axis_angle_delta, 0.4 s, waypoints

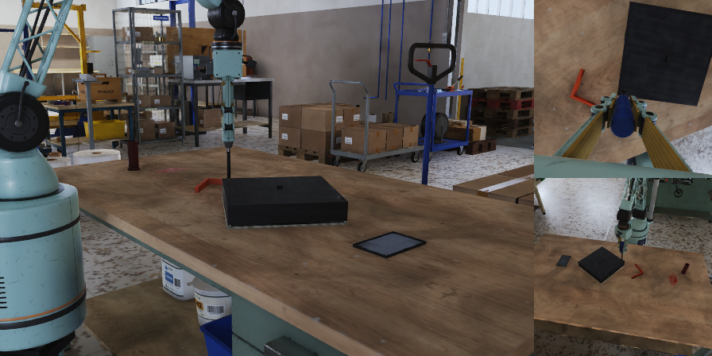R 390 -444 204, 0 0 -100, -96 -28 0, 31. Base. Camera -1141 -808 419, 96 15 -22, 16 -99 0

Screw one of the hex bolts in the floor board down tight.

position: 0.0 0.0 -0.3; rotation: -0.77 -0.62 -0.13 0.4; gripper: 0.0
